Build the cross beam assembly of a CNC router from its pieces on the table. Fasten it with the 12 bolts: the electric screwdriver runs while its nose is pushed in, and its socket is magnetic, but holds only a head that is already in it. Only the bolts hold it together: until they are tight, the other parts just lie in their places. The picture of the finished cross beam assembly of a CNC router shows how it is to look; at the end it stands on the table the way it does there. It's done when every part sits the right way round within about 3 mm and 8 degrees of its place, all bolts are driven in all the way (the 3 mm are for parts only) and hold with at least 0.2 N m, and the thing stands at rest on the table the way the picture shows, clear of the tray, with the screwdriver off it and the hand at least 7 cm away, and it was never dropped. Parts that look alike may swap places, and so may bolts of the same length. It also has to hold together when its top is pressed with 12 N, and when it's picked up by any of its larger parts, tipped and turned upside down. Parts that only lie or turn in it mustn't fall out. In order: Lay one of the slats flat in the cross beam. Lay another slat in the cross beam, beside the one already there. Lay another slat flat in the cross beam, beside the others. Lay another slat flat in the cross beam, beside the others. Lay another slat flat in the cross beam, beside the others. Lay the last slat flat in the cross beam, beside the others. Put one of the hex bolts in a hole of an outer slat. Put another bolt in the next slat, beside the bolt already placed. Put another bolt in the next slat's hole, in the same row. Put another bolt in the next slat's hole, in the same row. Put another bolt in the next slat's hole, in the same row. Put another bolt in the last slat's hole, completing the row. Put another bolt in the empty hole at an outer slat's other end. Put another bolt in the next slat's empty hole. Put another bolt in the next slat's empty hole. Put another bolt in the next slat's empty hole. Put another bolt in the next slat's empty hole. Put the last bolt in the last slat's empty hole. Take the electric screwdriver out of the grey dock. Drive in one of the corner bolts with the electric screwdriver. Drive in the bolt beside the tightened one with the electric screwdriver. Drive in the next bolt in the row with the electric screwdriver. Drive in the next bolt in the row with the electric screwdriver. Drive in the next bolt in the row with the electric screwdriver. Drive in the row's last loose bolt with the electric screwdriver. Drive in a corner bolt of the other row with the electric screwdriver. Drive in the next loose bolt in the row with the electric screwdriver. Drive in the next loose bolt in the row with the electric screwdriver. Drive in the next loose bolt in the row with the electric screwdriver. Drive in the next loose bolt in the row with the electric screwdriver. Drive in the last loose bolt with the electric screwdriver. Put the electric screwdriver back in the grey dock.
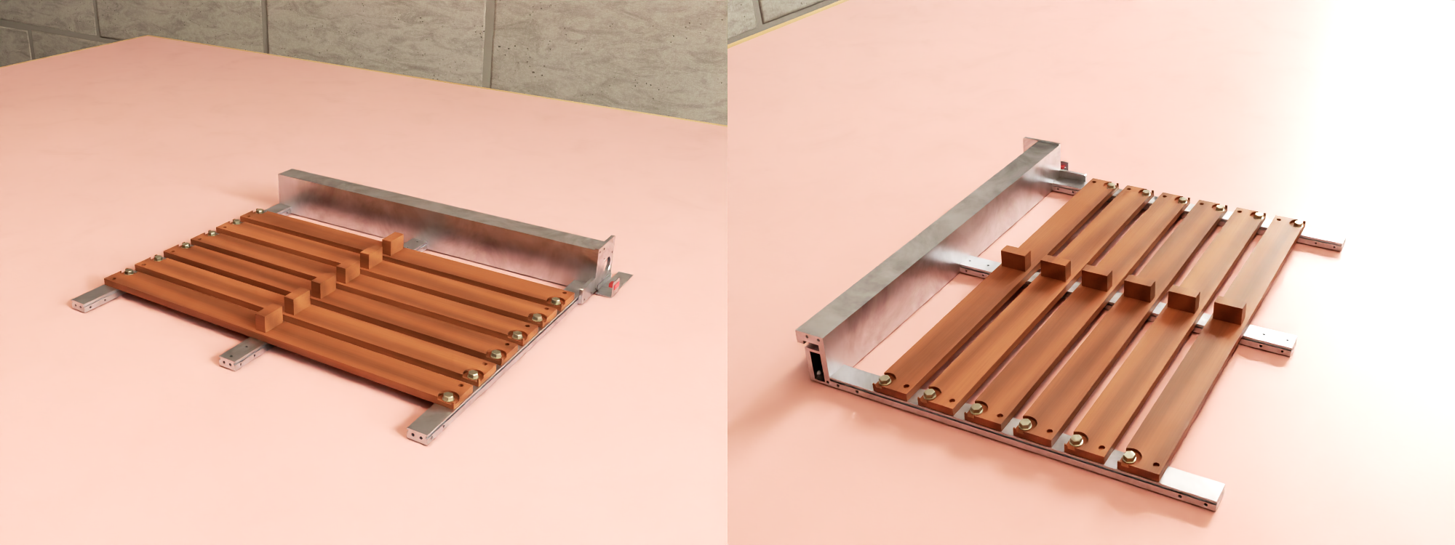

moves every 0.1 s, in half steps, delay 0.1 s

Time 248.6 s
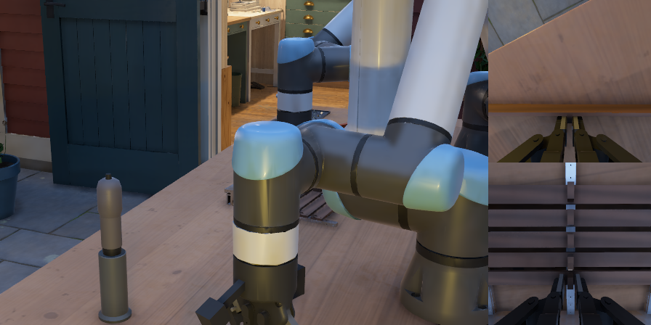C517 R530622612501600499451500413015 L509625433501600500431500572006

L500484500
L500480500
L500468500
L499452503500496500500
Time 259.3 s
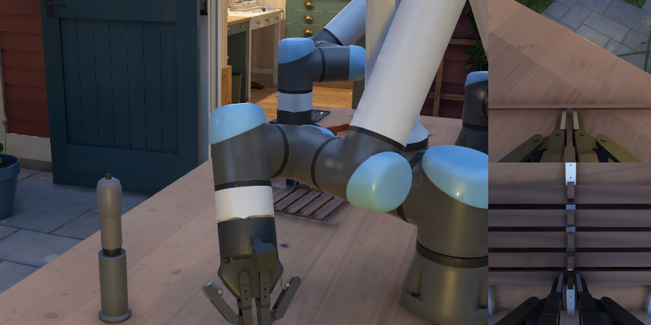C517 R530622612501600499451500413015 L507621441509592462403501478007

L503494492554500512500
L502496490554498512500
L500496491552498513500
L500496491554500512500
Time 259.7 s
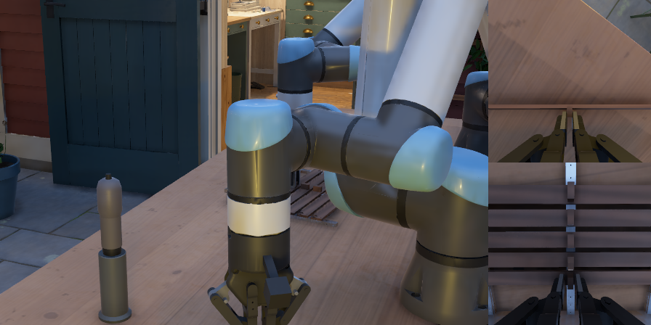C517 R530622612501600499451499413015 L507620440501600500403501477007

L503496492554500512500
L504498489555500514500
L503498488553500515500
L502500490552500513500
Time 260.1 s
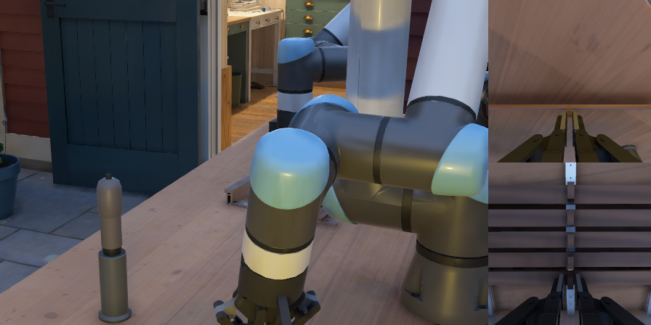C517 R530622612501600499451499413015 L508619438490590543403500477007

L504502489553500510500
L502504490549500510500
L500508491542500509500
L501510493535502508500
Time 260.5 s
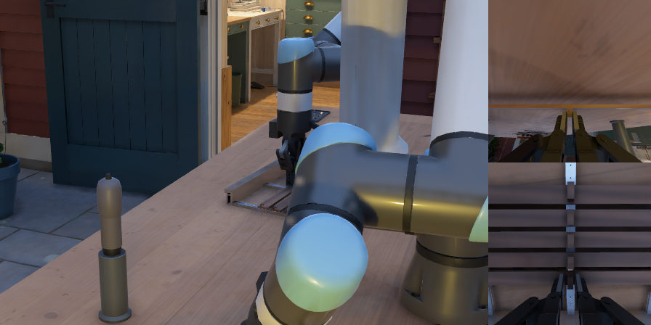C517 R530622612501600499451499413015 L508619436484571568403500477007

L502512495528502507500
L502512499517500503500
L501514502507500501500
L500512500
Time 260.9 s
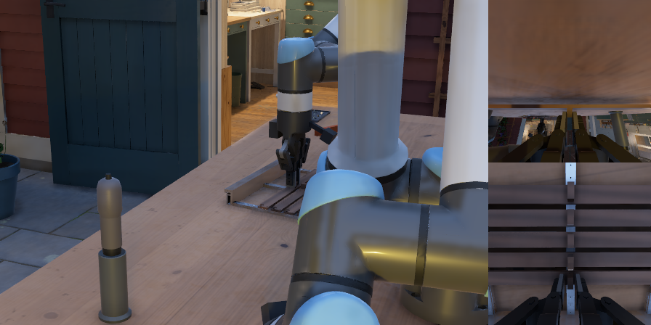C517 R530622612501600499451500413015 L508622435482557580402500478007

L499508498500500500500
hold
L500502500
L501502502500500500521
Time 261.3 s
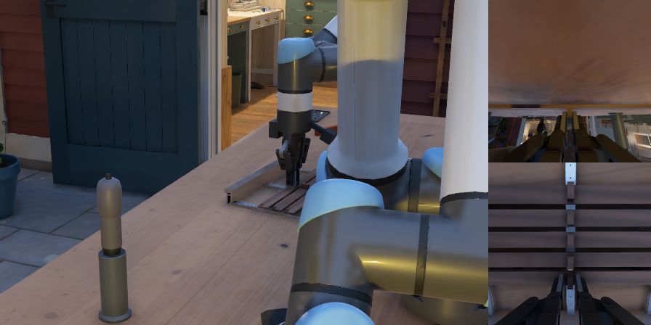C517 R530622612501600499451500413015 L508623435482557580402500478007

hold
hold
hold
hold
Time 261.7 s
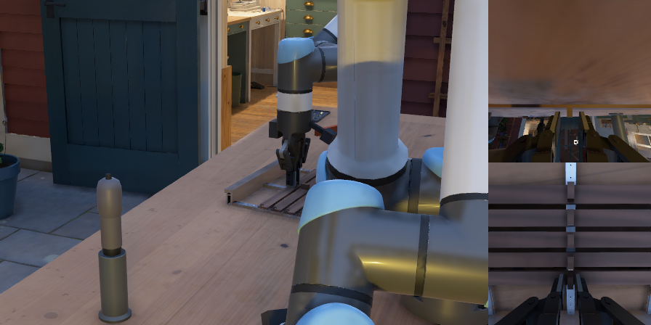C517 R530622612501600499451500413015 L508623435482557580402500478028

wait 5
L500496500
L501488502
L501484502489500496500
L498486501475500494500
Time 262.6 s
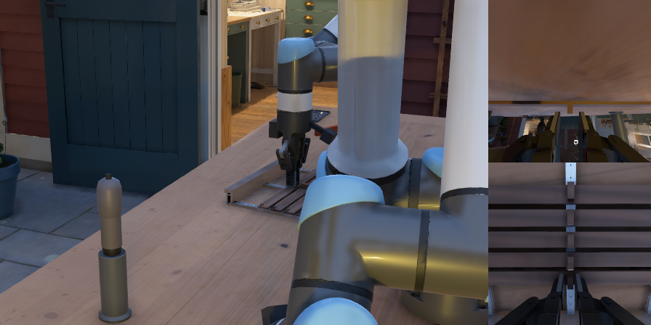C517 R530622612501600499451500413015 L508622435482558580403501478028

L498490501463500491500
L501492502455500488500
L501492502450500488500
L499492503448500489500
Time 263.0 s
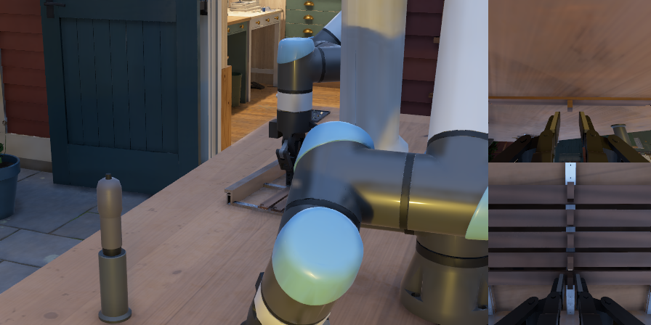C517 R530622612502600499451500413015 L508620435487579560403501477028

L499492503448500487500
L499492503448500487500
L500492504453500489500
L500492504460500490500
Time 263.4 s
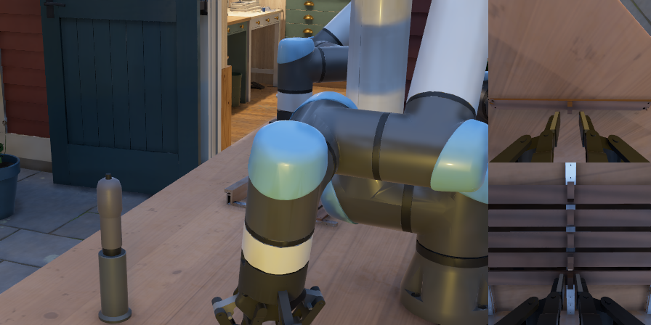C517 R530622612502600499451500413015 L508618436495596526403501477028

L500494504468500493500
L497494504475500494500
L499496503482500495500
L499498503488500497500
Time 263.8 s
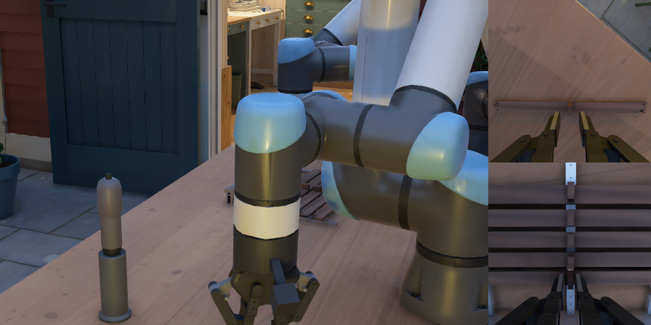C517 R530622612501600499451500413015 L508616436500600504403501477028

L501498502
L500498500497502499500
L500500500
L500500500500500500500
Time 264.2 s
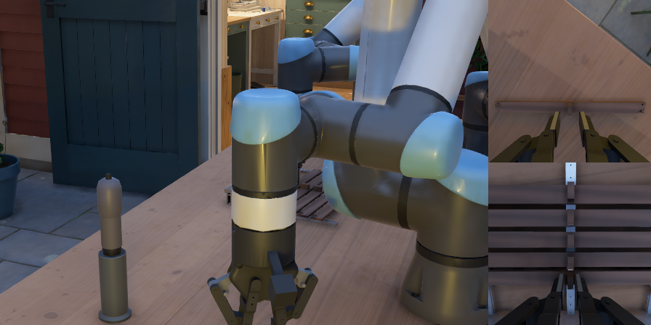C517 R530622612501600499451500413015 L508616437501600500403501478028

hold
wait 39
L500504500
L499508503500500500492
L499514503
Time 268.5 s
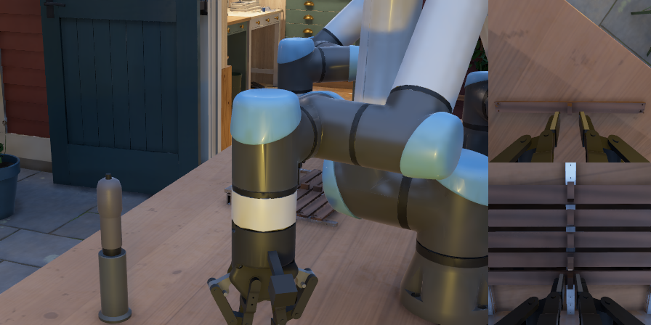C517 R530622612501600499451500413015 L508616436501600500403501477028

L499518503
L499522503
L499522503
L499520503
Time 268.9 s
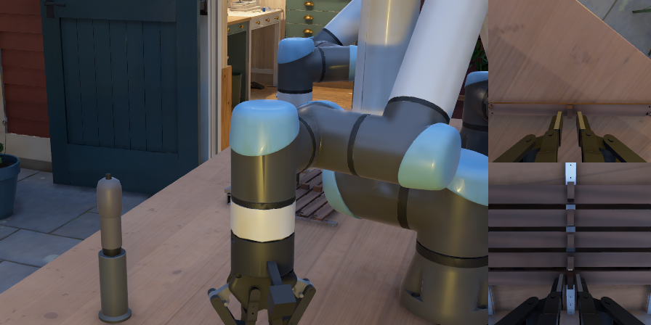C517 R530622612501600499451500413015 L508620437501600500403501477020

L499518503
L501512502
L502506499
hold
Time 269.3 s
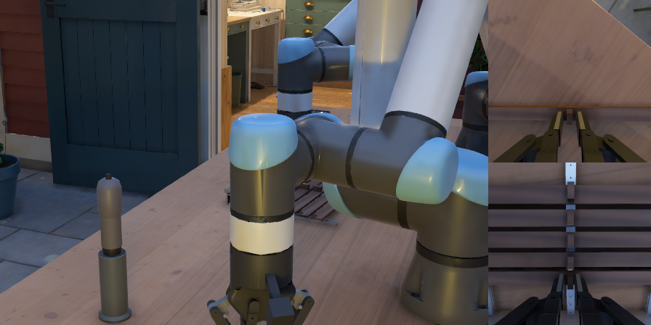C517 R530622612501600499451500413015 L508624438501600500403501477020

hold
L500500500500500500480
hold
hold
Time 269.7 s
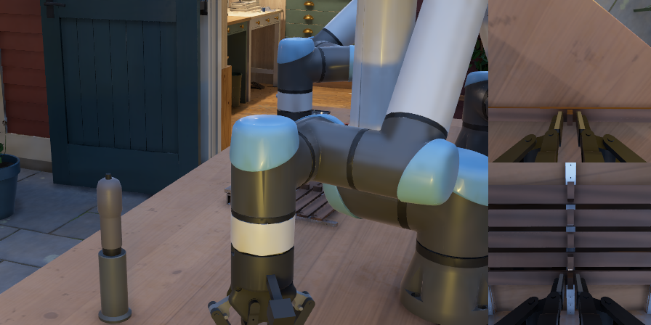C517 R530622612501600499451500413015 L508624438501600500403501477009

hold
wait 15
R500498500 L500498500
R500492500 L500490500
R500484500 L500482500
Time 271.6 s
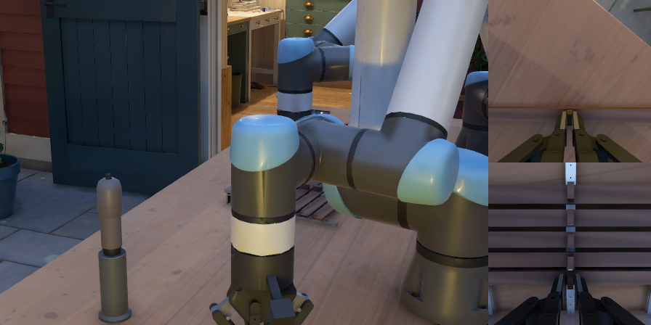C517 R530622612502600499451500413015 L508624438501600500403501477007

R498478501 L499478498
R499472507500498500500 L499470503
R505464524500494500500 L501454511
R510462549499490498500 L502442528500506500500
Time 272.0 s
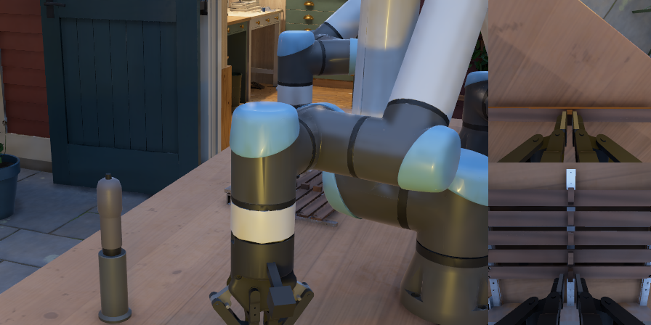C517 R530617613501600499452499412015 L508618438501600500403500477007

R513468580498482496500 L506442559500514500500
R517482598499474494500 L509454584501522497500
R520492603498468492500 L510470597501528497500
R520498603498464492505 L512486600502530499500
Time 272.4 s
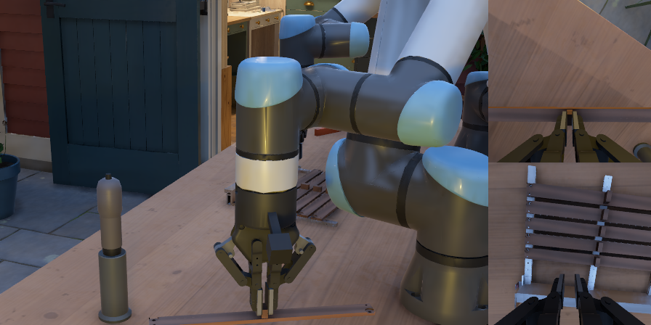C517 R533611628503600498464499407015 L509608449500600499401500487007

R520498603498462492500 L512494605502534499500
R521500605500460491500 L510496606502536499500
R521502605502456490500 L507498605502538499500
R520502608502454490500 L506500606503542501500
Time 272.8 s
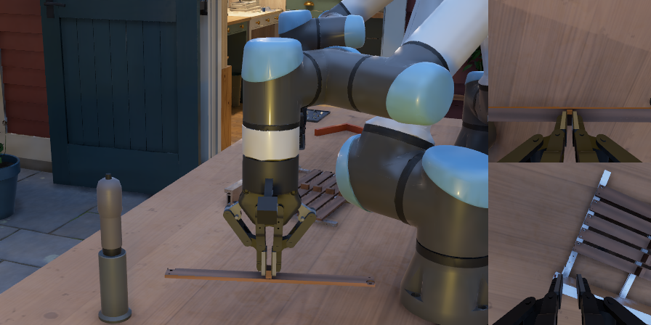C517 R537611650509600498491499400020 L511605471501600499401501511007

R517498607502452490500 L505500608503544501500
R517496607504450489500 L506500608502544499500
R518496604506450489500 L508502607502544499500
R519498606506450489500 L511504608504546498500
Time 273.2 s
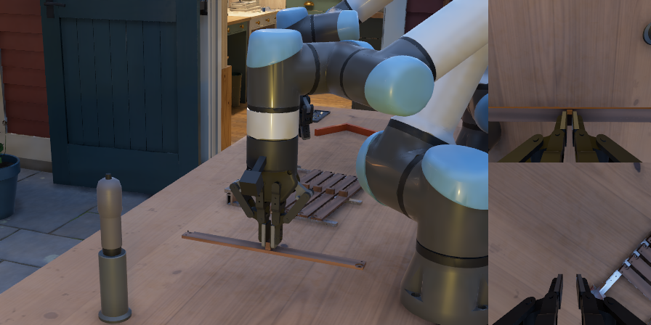C517 R541611673515599503526499404020 L513605494501600498409501542007

R518500609506448490500 L511504608504548500500
R518502609509448491500 L510502606503550501500
R518502604509448491500 L510500606502550499500
R515502603510450493500 L508500607502548499500
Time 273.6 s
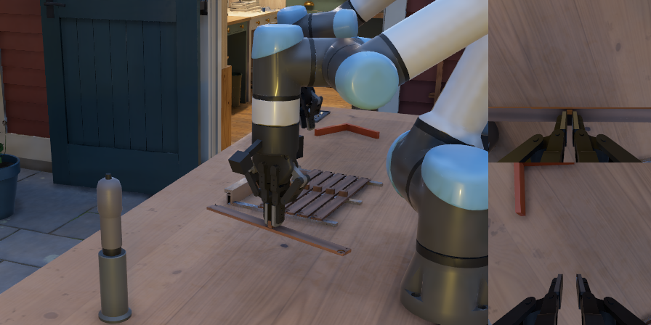C517 R546611697519597513561499420020 L515606517500600498430501571007

R516500605510450493500 L507502609502548499500
R517498607511452495500 L507500609504548500500
R519496610511452495500 L509498608504550500500
R518498609512454497500 L510498606503548501500
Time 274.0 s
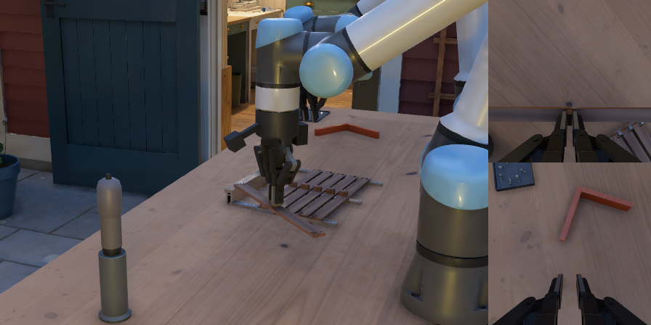C517 R550611719516595525585500448020 L517605539500600498459502591007

R517500607510458498500 L510500606502546499500
R519502606510462498500 L508502607502546499500
R517502602511464499500 L508500607504544498500
R514500595509468500500 L508500607504542498500
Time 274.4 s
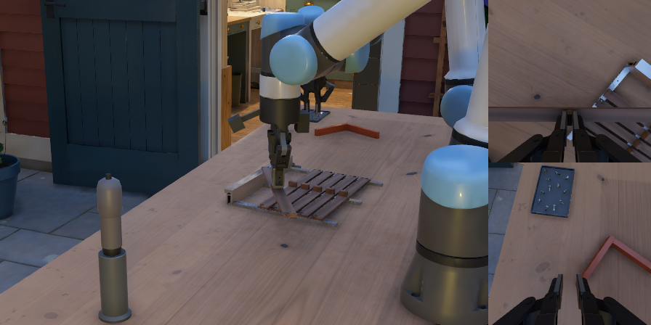C517 R554611742508593535597500477020 L519605562500600498493502600007

R515500584506476499500 L511500608502540499500
R511498570506482499500 L512502609502538499500
R508498554505486502500 L510504610503534501500
R505498539504490500500 L509508608503532501500
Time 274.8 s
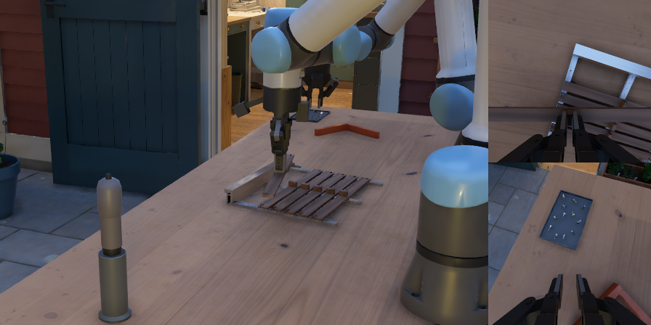C517 R557610761501592540600500497020 L521605585500600498523502597007

R504500527503494501500 L509514604502530499500
R501500515 L509520593504524498500
L506530579504518498500
L504538556503512501500
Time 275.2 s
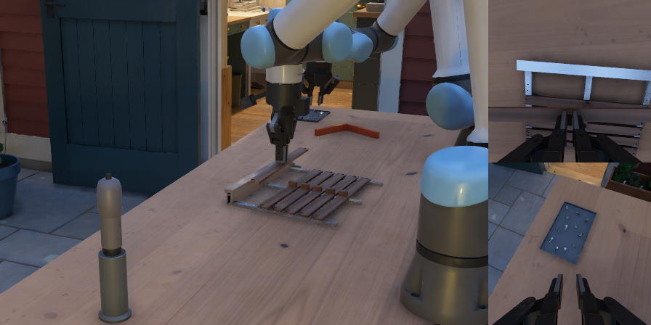C517 R558610767499591541600501502020 L523607607500600498543502590007

L501544530
L500540513
L500528504
L499516503
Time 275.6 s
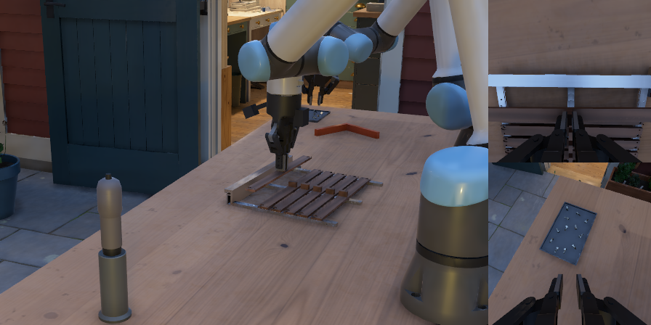C517 R558610767499591542600501502020 L524615615500600498548502588007

L500508500
hold
L500500500
hold
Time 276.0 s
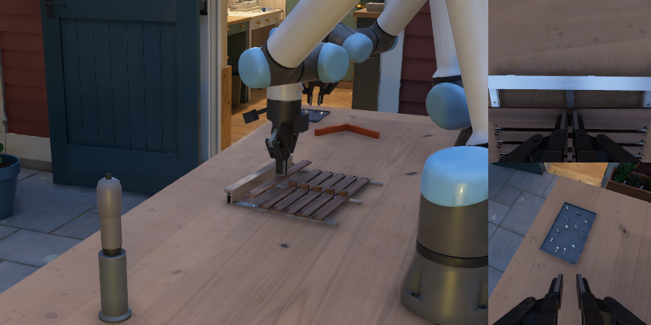C517 R558610767499591542600501502020 L524617615499600499548501588007

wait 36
L500504500
L500510500
L501516502501502497500
L501514502
L500512500
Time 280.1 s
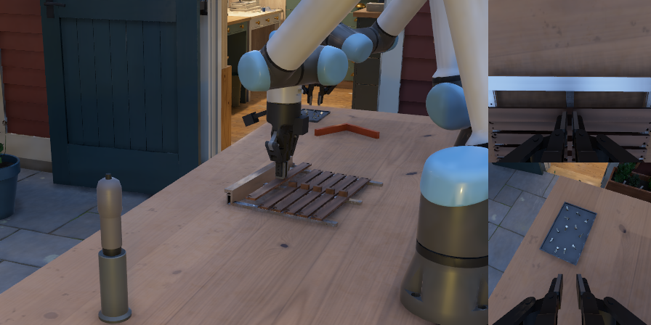C517 R558610767499591542600501502020 L524619615500600499549501587007

L500508500
L498506501
L498504501
L500504500
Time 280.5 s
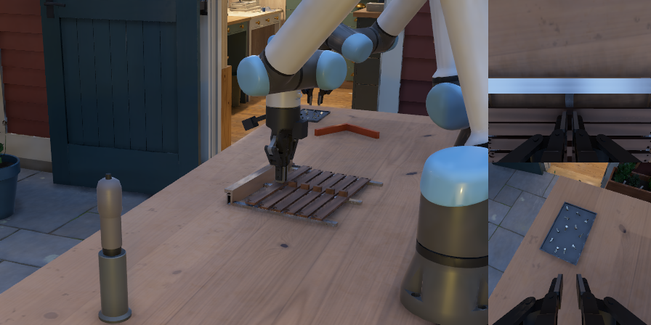C517 R558610767499591542600501502020 L524621615501600499549500587007

L500504500
hold
L500502500
L500502500500500500515
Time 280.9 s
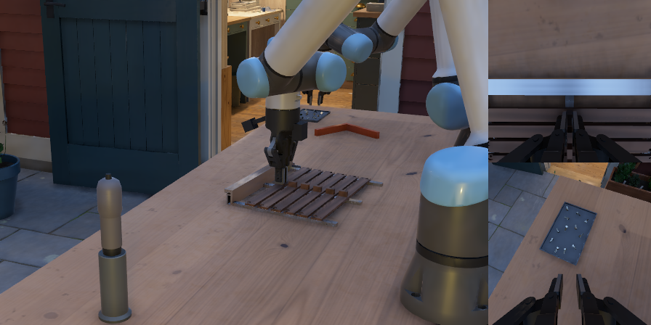C517 R558610767499591542600501502020 L524622615501600499549500587007

L500502500500500500508
hold
hold
hold
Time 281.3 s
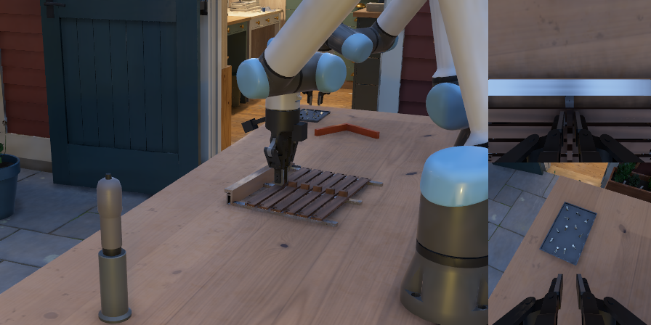C517 R558610767499591542600501502020 L524622615501600499549500587015

hold
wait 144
R500498500 L500496500
R501490502 L500488500
R501482502 L500480500
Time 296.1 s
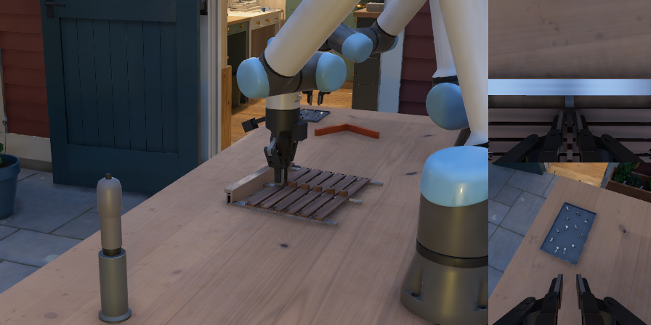C517 R558609767499591542600501502020 L524621615501600499549500587015

R500478500 L499478498
R500474504502504499500 L497474493500498500500
R500468518502516499500 L491460480
R501474530504538500500 L481452460500494500500
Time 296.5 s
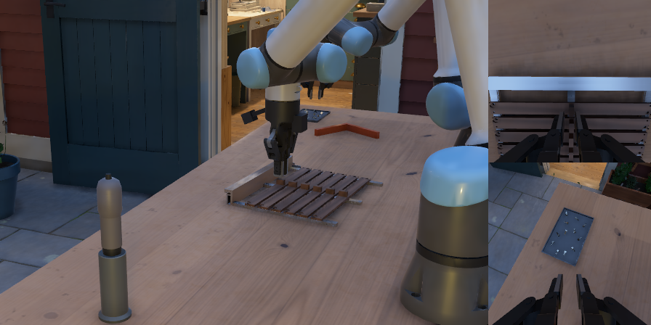C517 R558605768500591542600501499020 L523616614500600500548500588015

R504488536510564498500 L468450438500488500500
R504502536511578495500 L462458423500484500500
R503504534510584493500 L458462416498482501500
R501506530512586492500 L458468411497480499540
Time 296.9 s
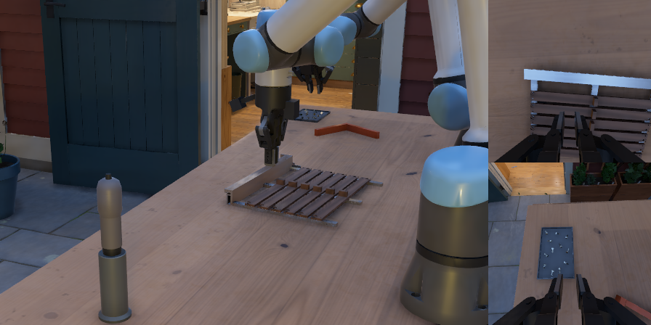C517 R558603776522588542588500453020 L516606600500600501540500592015

R501508526511586490500 L457470410497478499540
R502510523507586488500 L458472411497476499540
R502510523505588487500 L457470410498474501500
R504510522503586488500 L457470410498474501500
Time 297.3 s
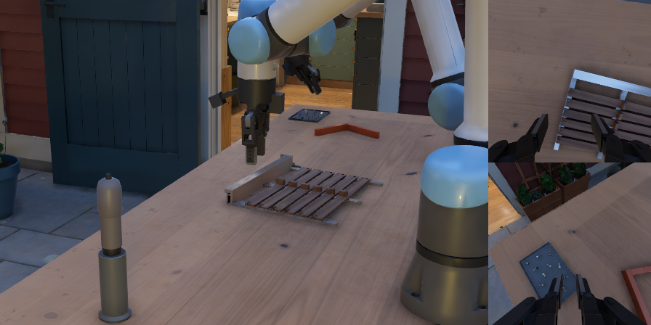C517 R559604781551583523541500409020 L507600581500600500524500597062

R503510521501586488500 L458472411497472499500
R502512519499586487500 L455472413497470499500
R500512518496588486500 L455470413498470501500
R498512519492588488500 L456468410498472501500
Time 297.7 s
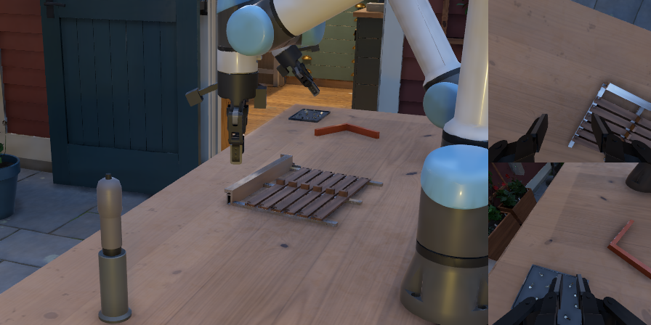C517 R559606785562577487479501402020 L498593562500600500503500600062

R499512521490588489500 L455470409497470499500
R499512522489588492500 L454472407497470499500
R499512521488588493500 L456474410497470499500
R496514520487588495500 L456472410498470501500
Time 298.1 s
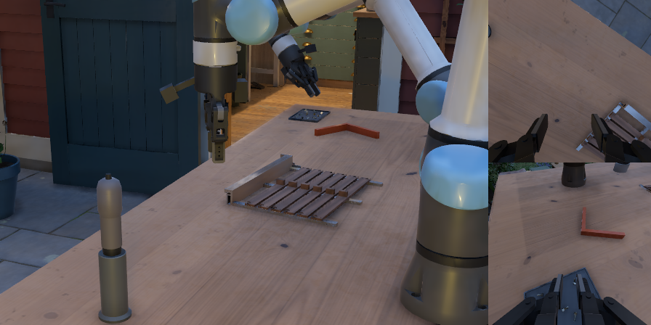C517 R559608790546571447424500435020 L489587542500600500482500598062

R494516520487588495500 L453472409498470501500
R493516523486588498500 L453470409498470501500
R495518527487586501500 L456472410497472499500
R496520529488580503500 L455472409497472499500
